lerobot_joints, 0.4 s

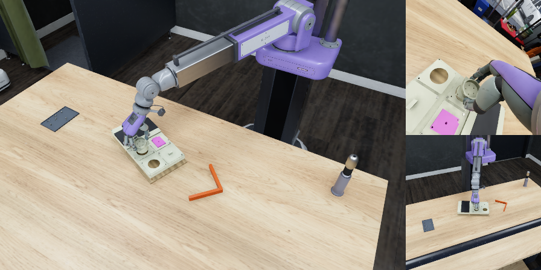R joints 27 84 242 3 -56 -7, 770 -335 103, -16 7 -99, 92 -35 -17, 45, tips 15 18 122, 24 78 123, 6 77 123, -8 28 64, -17 31 57. Torso joints 660. Base. Camera 1427 284 1021, -63 -33 -71, -47 88 1
{"j1.pos": 26.7, "j2.pos": 83.6, "j3.pos": 242.4, "j4.pos": 3.2, "j5.pos": -56.0, "j6.pos": -6.8, "grip.pos": 48, "thumb_x.pos": 14.6, "thumb_y.pos": 18.0, "thumb_z.pos": 121.8, "index_x.pos": 23.6, "index_y.pos": 78.1, "index_z.pos": 123.3, "middle_x.pos": 6.4, "middle_y.pos": 77.1, "middle_z.pos": 122.9, "ring_x.pos": -7.6, "ring_y.pos": 28.3, "ring_z.pos": 63.9, "little_x.pos": -16.9, "little_y.pos": 31.3, "little_z.pos": 56.6, "t1.pos": 660.0, "forward.pos": 0.0, "left.pos": 0.0, "turn_left.pos": 0.0}

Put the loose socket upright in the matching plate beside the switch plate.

{"j1.pos": 26.5, "j2.pos": 83.3, "j3.pos": 247.0, "j4.pos": 2.2, "j5.pos": -56.3, "j6.pos": -5.5, "grip.pos": 31, "thumb_x.pos": 14.8, "thumb_y.pos": 26.5, "thumb_z.pos": 120.0, "index_x.pos": 23.8, "index_y.pos": 76.8, "index_z.pos": 123.2, "middle_x.pos": 6.4, "middle_y.pos": 70.2, "middle_z.pos": 121.2, "ring_x.pos": -7.7, "ring_y.pos": 28.4, "ring_z.pos": 62.6, "little_x.pos": -16.4, "little_y.pos": 31.4, "little_z.pos": 57.2, "t1.pos": 660.0, "forward.pos": 0.0, "left.pos": 0.0, "turn_left.pos": 0.0}
